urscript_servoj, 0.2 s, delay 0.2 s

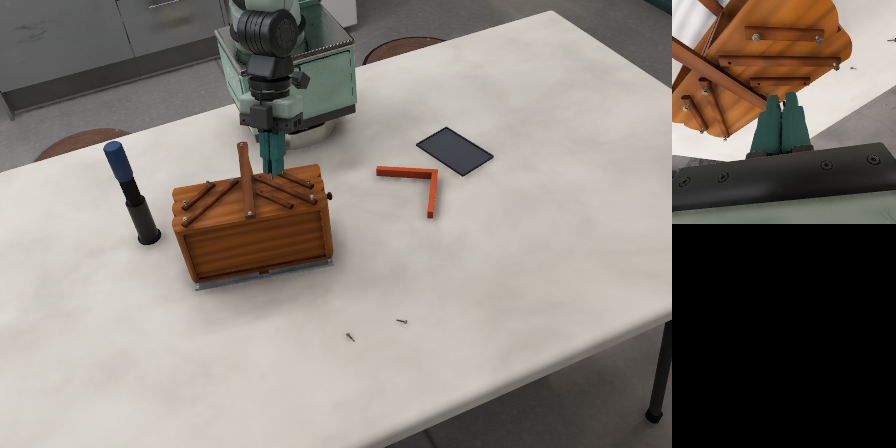R joints -16 25 -34 134 46 9 -15, 389 -157 221, 28 -20 -94, 68 73 5, 6. Camera 1240 -337 920, -67 22 -70, 39 92 -8
servoj([-0.2734, 0.4287, -0.6001, 2.3381, 0.7976, 0.1582, -0.2644])
rq_move(238)

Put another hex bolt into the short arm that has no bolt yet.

servoj([-0.2883, 0.4695, -0.5653, 2.4203, 0.9188, -0.0643, -0.0980])
rq_move(255)
